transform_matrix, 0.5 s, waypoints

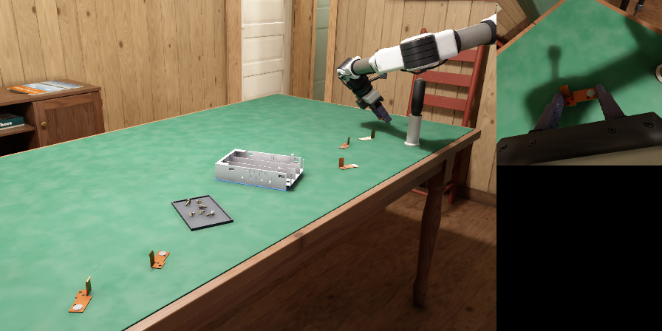R 656 24 806, -43 -47 -77, -79 60 7, 55. Base. Camera -95 1542 1224, 64 -68 -35, -73 -68 0
matrix: -0.433 -0.794 -0.427 0.656 -0.643 0.604 -0.471 0.024 0.632 0.070 -0.772 0.806; gripper: 0.055
base: 0.000 0.000 0.000

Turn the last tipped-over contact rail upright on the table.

matrix: -0.414 -0.773 -0.480 0.656 -0.492 0.634 -0.597 0.027 0.766 -0.011 -0.643 0.807; gripper: 0.051
